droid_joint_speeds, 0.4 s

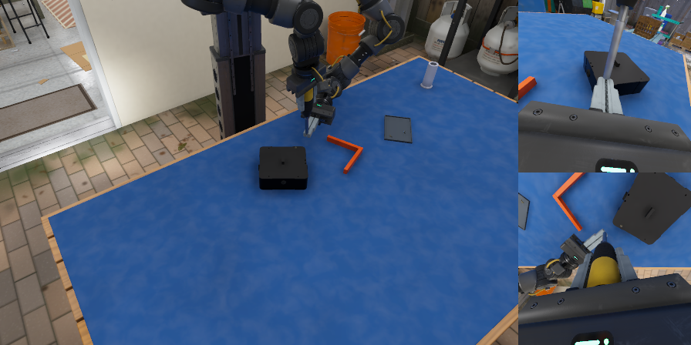R joints 93 -2 -110 85 -61 14 -21, 467 45 231, -17 16 -97, 32 -93 -20, 36. L joints 31 35 -106 96 45 -7 -139, 434 75 84, 69 -69 -23, -71 -71 0, 2. Torso joints 853. Base. Camera 1326 -392 873, -68 22 -70, 33 94 -2

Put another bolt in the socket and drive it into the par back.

[0.00, 0.00, 0.00, 0.00, 0.00, 0.00, 0.00, 1.00, 0.00, 0.00, 0.00, 0.00, 0.00, 0.00, 0.01, 0.91, 0.000, 0.000, 0.000, 0.000]
